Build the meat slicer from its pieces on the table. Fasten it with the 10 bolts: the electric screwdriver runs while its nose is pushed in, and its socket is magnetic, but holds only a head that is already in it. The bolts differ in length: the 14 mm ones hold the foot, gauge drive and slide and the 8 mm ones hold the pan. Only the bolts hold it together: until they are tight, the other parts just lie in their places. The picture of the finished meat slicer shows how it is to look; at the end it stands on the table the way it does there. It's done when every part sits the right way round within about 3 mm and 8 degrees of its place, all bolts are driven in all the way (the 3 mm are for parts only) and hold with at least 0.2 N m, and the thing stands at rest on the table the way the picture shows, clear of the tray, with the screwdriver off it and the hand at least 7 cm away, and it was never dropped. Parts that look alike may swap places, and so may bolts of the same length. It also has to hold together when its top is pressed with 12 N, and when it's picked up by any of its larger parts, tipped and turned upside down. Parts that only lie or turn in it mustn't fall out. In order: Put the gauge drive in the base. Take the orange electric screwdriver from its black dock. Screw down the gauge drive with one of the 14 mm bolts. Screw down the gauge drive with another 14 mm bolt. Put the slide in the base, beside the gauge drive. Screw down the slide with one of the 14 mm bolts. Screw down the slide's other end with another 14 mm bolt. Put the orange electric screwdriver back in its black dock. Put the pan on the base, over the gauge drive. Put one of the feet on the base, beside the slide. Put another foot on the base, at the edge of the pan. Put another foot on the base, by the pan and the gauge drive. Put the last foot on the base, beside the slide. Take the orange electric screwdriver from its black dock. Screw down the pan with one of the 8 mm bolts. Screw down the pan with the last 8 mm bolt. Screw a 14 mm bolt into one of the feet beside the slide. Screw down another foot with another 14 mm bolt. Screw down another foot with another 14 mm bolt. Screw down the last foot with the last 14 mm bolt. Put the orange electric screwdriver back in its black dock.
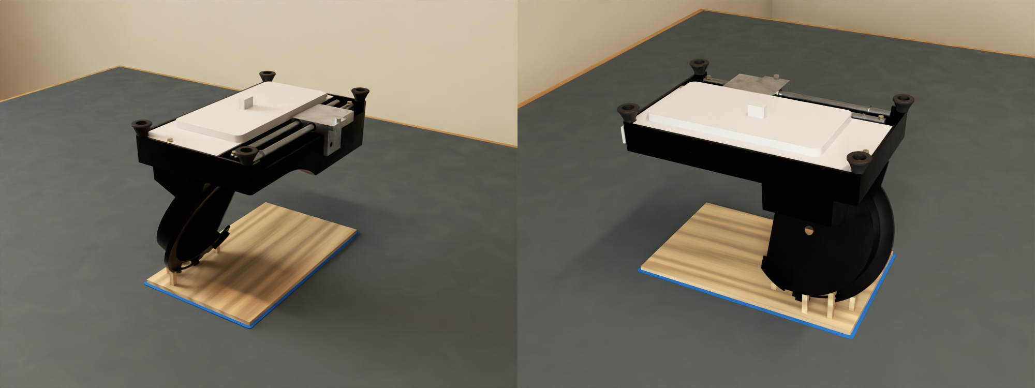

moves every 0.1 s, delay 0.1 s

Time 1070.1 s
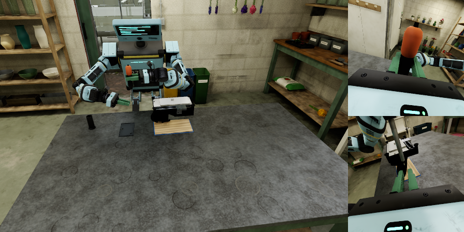C532 R425658535597524495494500400012e324656598 L425613534402500479479500598029e519651599

hold
hold
hold
hold
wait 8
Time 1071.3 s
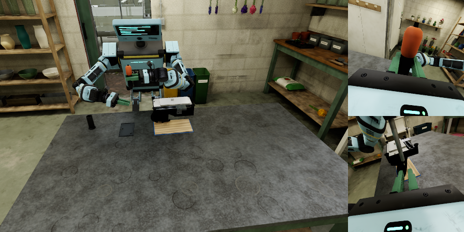C532 R425658535597524495494500400012e324656598 L425613534402500479479500598029e519651599

hold
hold
hold
hold
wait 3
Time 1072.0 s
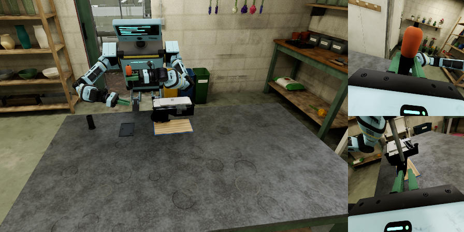C532 R425658535597524495494500400012e324656598 L425613534402500479479500598029e519651599

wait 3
R500501500502500501503 L502498501
R500503499505501502500 L507494502500501500500
R501506498511502504494 L515488504
R501510497518504507500 L524483507500502500500
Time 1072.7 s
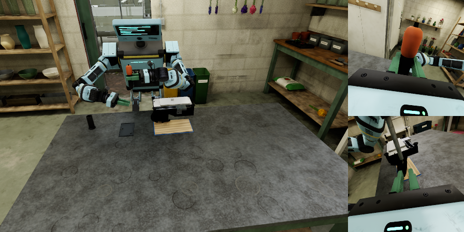C532 R425658535597525495494504400015e324656597 L426613534402500480480500598029e520651599

R502513496523506510500 L530478510500503500500
R502516495526508512500 L534475512500503500500
R503517496527510512500 L537476513500504500500
R502517495528511513500e508480488 L539479513499504501500
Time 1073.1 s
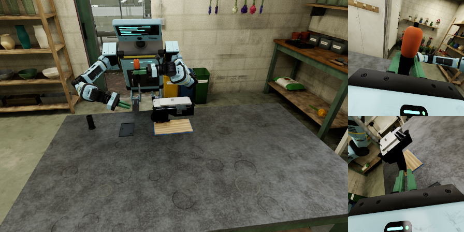C532 R426664533592539497483535408008e326650593 L439604538401500483483500599029e528647601

R502517494528513514500 L540484514499504501500
R501516494527514514500 L542491514500504500500
R502517495525515514500 L543496514500503500500
R501516494524517514500 L544498514500503500500
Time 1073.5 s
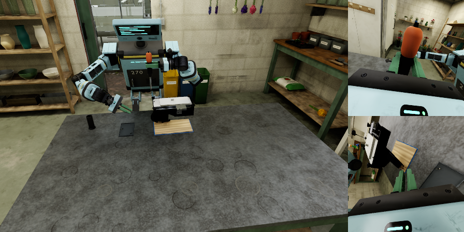C532 R427672531582557501457563435008e330642588 L457597544401500489489500599029e537645605

R501516495524518515500 L545499515500504500500
R501516495523519515500 L545499514500504500500
R501517494522520515500 L545501513500504500500
R500517494520521515500 L544503513500504500500
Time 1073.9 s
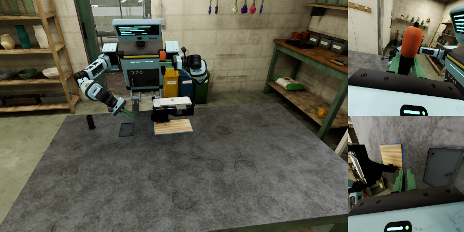C532 R427679528569572504431568476008e338636583 L477596550400500494494500600029e546645612

R500517494519522516500 L544507513500504500500
R500516495518522516500 L544511513500504500500
R500515495517523516500 L543515512500503500500
R500515494515524516500 L541519512500503500500
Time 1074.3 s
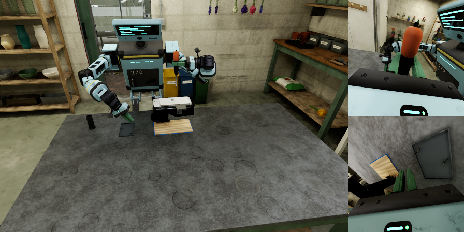C532 R427687526553585508416550520008e348632579 L497599556400500500500500600029e552645618

R500516494513525516500 L536521511500504500500
R500515494512526517500 L529523510
R499514494511525516500 L521521507500502500500
R500512495508522514500 L513517504
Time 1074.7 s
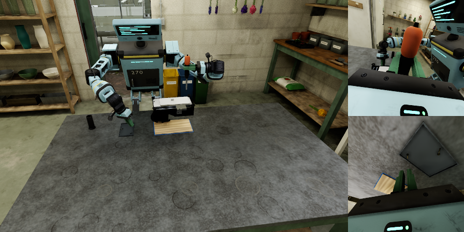C532 R427694523534593511423521560008e361629576 L513608561400500504504500600029e557647624

R500509497506517511500 L505512502
R500506498504512508500 L502508500
R500503499502507505500 L500504500
L499502500
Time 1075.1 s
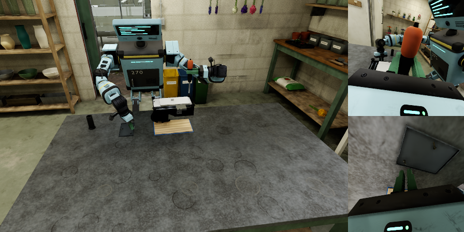C532 R427698521521597513440502580008e372630576 L517614562400500505505500600029e557649626

hold
R499500500 L500499500
hold
hold
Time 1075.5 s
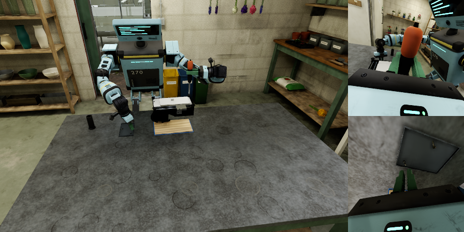C532 R427698521520597513442500581008e373630576 L517615562400500505505500600029e557650626

hold
hold
hold
hold
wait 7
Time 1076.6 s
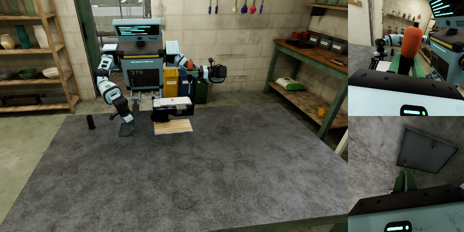C532 R427698521520597513442501581008e373630576 L517614562400500505505500600029e557650626

hold
hold
hold
hold
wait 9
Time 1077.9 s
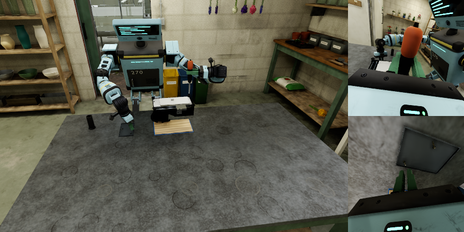C532 R427698521520597513442501581008e373630576 L517614562400500505505500600029e557650626

hold
hold
hold
hold
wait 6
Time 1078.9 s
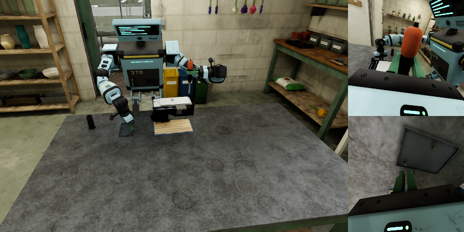C532 R427698521520597513442501581008e373630576 L517614562400500505505500600029e557650626

hold
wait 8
R500502500
R500507500500502500500
R500513501500504500500
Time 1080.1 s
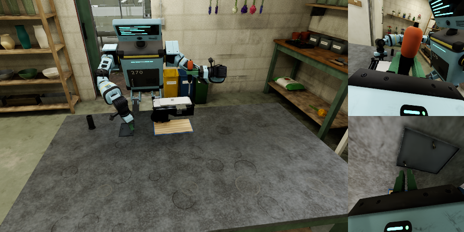C532 R427700521520597513443500582008e373631576 L517614562400500505505500600029e557650626

R500514500
R500512500500502500500
R501509500
R500507500
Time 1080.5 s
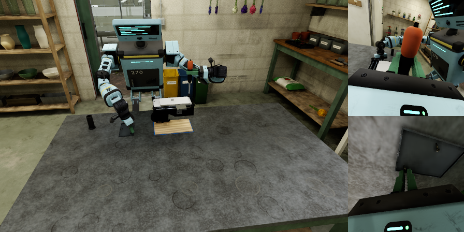C532 R427705521520597513446500584008e374633577 L517615562400500505505500600029e557650626

hold
hold
R500500500500500500503
R500500500500500500503
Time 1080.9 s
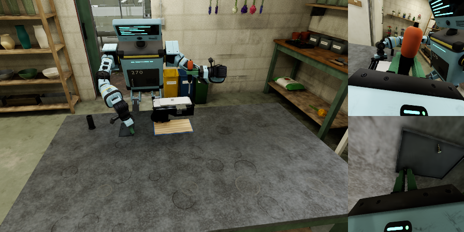C532 R427706521520597513446500584009e374634577 L517614562400500505505500600029e557650626

R501501500500500500496
hold
R500501500
hold
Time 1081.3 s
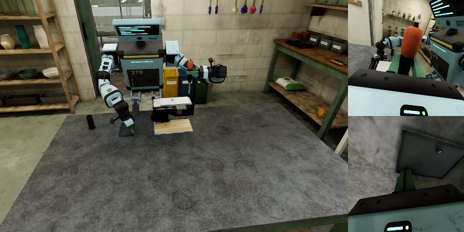C532 R427706521520597513446500584004e375634577 L517615562400500505505500600029e557650626

hold
hold
R499500500
R498500499
R497500498
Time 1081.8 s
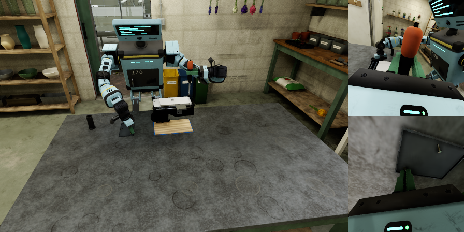C532 R427706521520597513446500584004e375634577 L517614562400500505505500600029e557650626

R498500498
R498500498
R498500498
R498499498
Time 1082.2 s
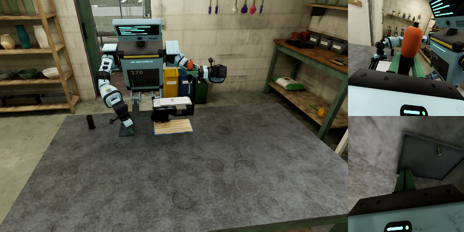C532 R426706520520597513446500584004e375634577 L517614562400500505505500600029e557650626

R498500498
R497500497
R497501497499500501500
R498501498497500503500
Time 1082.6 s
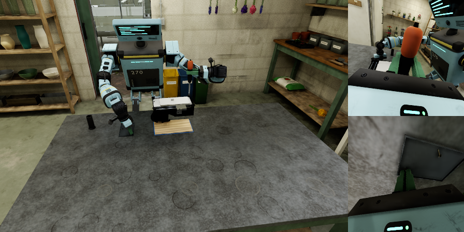C532 R425706519520597513446500584004e376635577 L517614562400500505505500600029e557650626

R499501499496500506500
R499501499496500507500
R500502500496500507500
R500501500496500506500
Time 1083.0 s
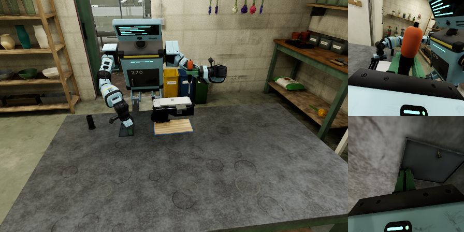C532 R424706519513599508446500584004e376633577 L517614562400500505505500600029e557650626

hold
hold
hold
hold
hold
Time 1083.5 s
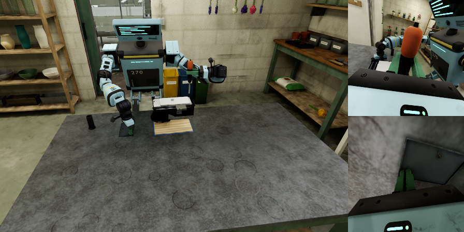C532 R424707519507600504446500584004e377632577 L517614562400500505505500600029e557650626

R499501501500500500495
hold
R500501500
hold
hold
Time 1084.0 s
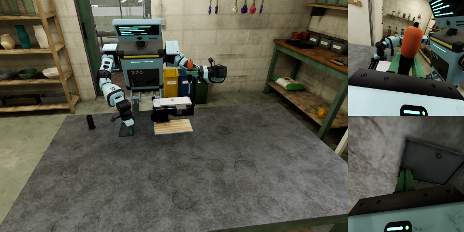C532 R424707519507600504446500584002e376632577 L517614562400500505505500600029e557650626

hold
hold
hold
hold
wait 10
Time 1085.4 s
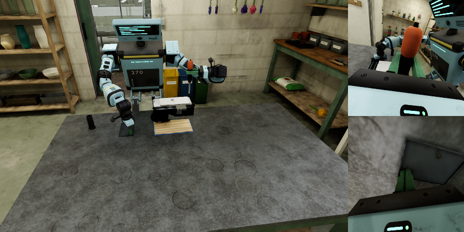C532 R424707519507600504446500584002e377632577 L517614562400500505505500600029e557650626

hold
hold
hold
hold
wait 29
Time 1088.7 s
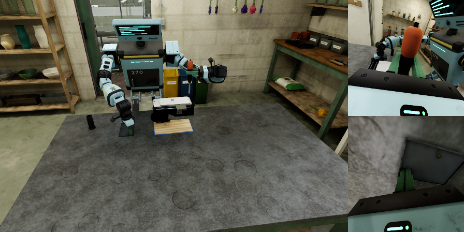C532 R424707519507600504446500584002e377632577 L517614562400500505505500600029e557650626

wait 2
L500500500
L499501500
L499502501
L500503501
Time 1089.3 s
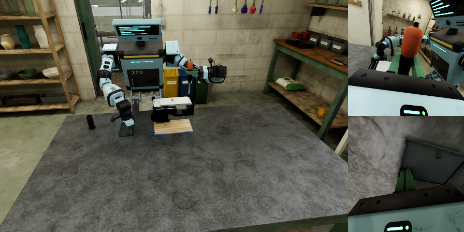C532 R424707519507600504446500584002e377632577 L516615562400500505505500600029e557650626

L500503500
L500503500
L500504500
L500504500
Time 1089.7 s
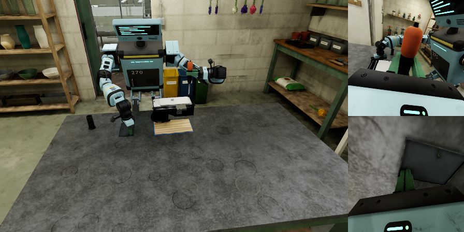C532 R424707519507600504446500584002e377632577 L517616562400500505505501600029e557651627

L500504500
L500503500
L500502501
R500500500 L500500500
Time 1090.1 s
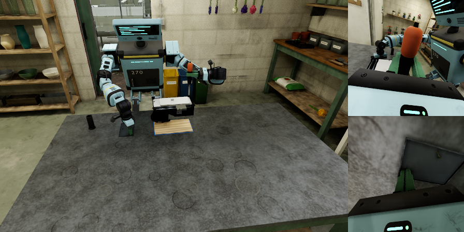C532 R424707519507600504446500584002e377632577 L517618562400500505505501600029e557651628

hold
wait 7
L500499499
hold
L501500500
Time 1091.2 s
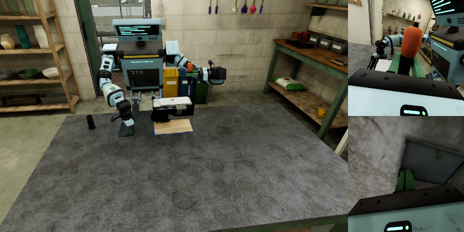C532 R424707519507600504446500584002e377632577 L517618562400500505505500600029e557651627

hold
L501500501
L500500501
L500500501
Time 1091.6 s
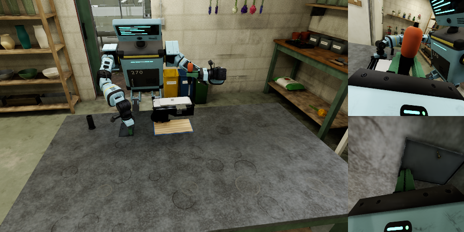C532 R424707519507600504446500584002e377632577 L517618562400499505505500600029e557652628

L499500501
L499501501
L499501500
L499500499
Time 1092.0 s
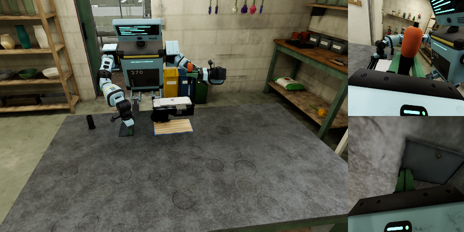C532 R424707519507600504446500584002e377632577 L517618563400500505505501600029e557652628

hold
L500500499
L501500499
L501500500
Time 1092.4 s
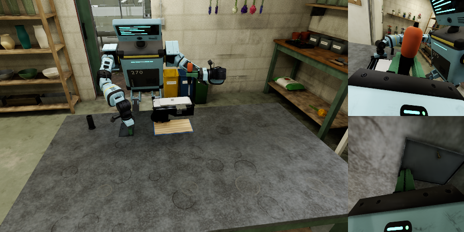C532 R424707519507600505446500584002e377632577 L516618562400500505505500600029e557651627

hold
L500500501
hold
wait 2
Le496504497
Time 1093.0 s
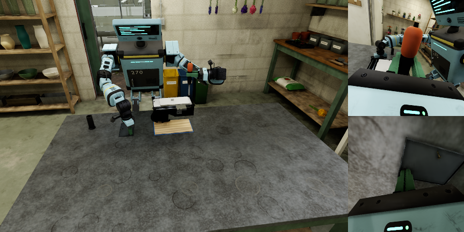C532 R424707519507600504446500584002e377632577 L517618562400500505505501600029e557652628

hold
L499500500
L499500499
L500500499
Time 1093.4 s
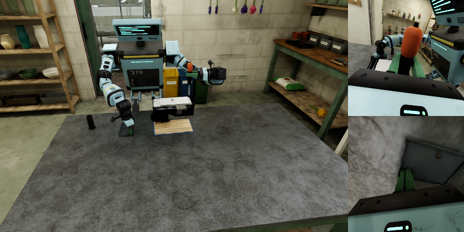C532 R424707519507600504446500584002e377632577 L516618562400500505505501600029e556653627

L501500499
hold
L501500500
L501500501
L501500502
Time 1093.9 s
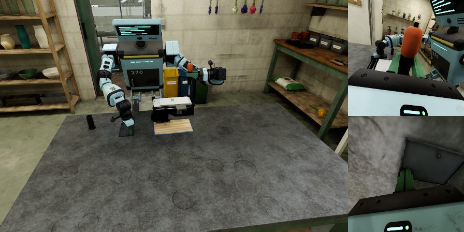C532 R424707519507600504446500584002e377632577 L517618562400499505505500600029e556653627

hold
L500500501
L499500500
hold
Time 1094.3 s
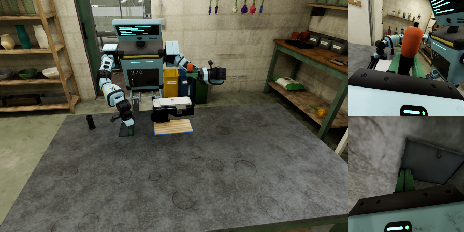C532 R424707519507600505446500584002e377632577 L517618563400500505505501600029e556653627

L499500499
hold
L500500500
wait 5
Le497502498
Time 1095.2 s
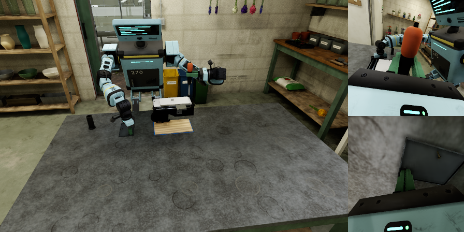C532 R424707519507600504446500584002e377632577 L516618562400500505505501600029e556653627

hold
L501502500
hold
L500503500
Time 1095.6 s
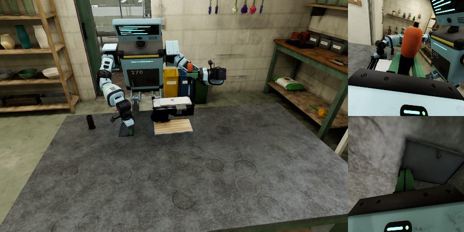C532 R424707519508600504446500584002e377632577 L517618562400500505505501600029e555653626

L500504500
hold
hold
L500503500
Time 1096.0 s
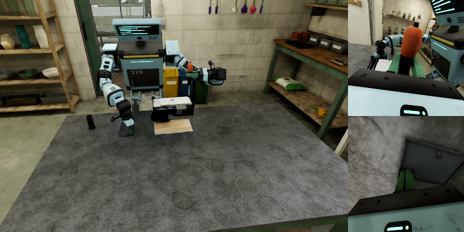C532 R424707519507600504446500584002e377632577 L517619562400499505505501600029e555654627

hold
L500504499
hold
hold
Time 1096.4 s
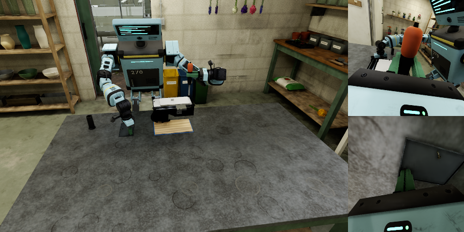C532 R424707519508600504446500584002e377632577 L517619562400499505505501600029e555654627

hold
L499504500
hold
hold
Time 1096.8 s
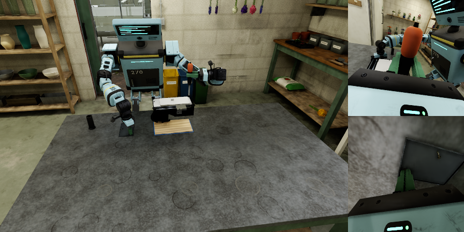C532 R424707519508600504446500584002e377632577 L517619562400500505505501600029e555654627

hold
hold
hold
L500504500
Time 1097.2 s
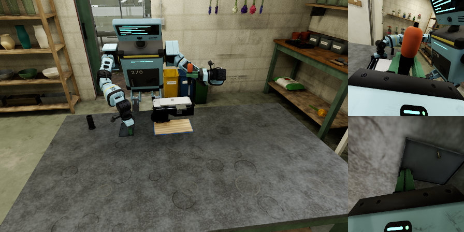C532 R424707519508600504446500584002e377632577 L517619562400500505505501600029e555654627

hold
hold
L500503499
hold
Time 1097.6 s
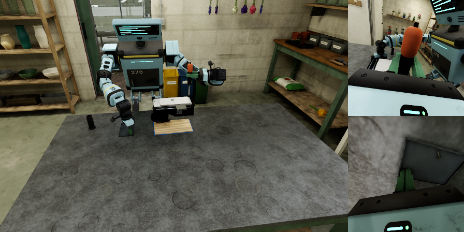C532 R424707519508600504446500584002e377632577 L517619563400500505505501600029e555654627

hold
hold
hold
hold
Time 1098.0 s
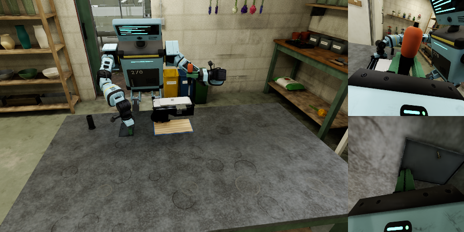C532 R424707519508600504446500584002e377632577 L517619562400499505505501600029e555654627

L500504500
hold
hold
hold
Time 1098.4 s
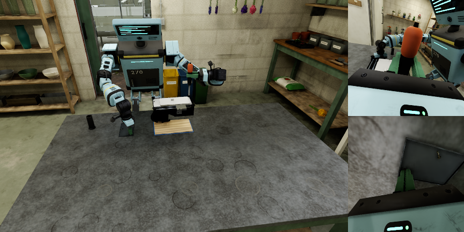C532 R424707519508600504446500584002e377632577 L517620562400499505505501600029e555654627

hold
L500504499
hold
hold
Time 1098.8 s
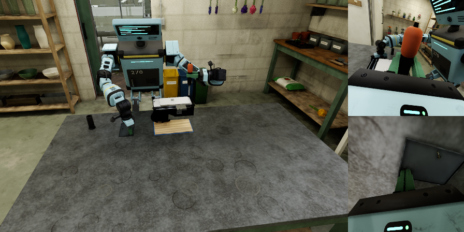C532 R424707519508600504446500584002e377632577 L517620562400499505505501600029e555654627

L499504500
hold
hold
hold
